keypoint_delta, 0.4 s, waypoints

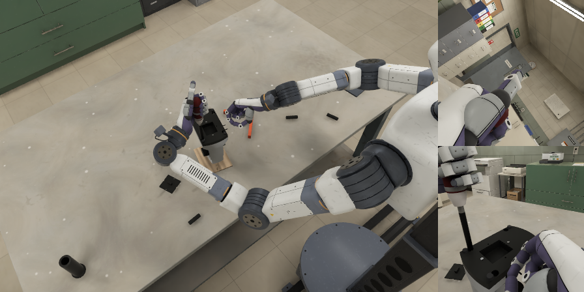R -10 950 759, -51 75 -42, -76 -16 63, 0, tips 18 41 106, 19 53 107, 7 44 67, -10 41 60, -21 40 55. L -62 779 727, 94 -20 26, 30 15 -94, 0, tips 68 -94 79, 22 -39 77, 5 -36 72, -11 -32 67, -29 -43 73. Base. Camera 1165, -5 81 58, 100 6 0

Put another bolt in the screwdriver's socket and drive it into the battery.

R501500500499500500499500500t500501500i500500500m500500500r500500500l500500500 L499478501501501499501501499t495498501i500500496m500498494r499498497l500500499 B500500500
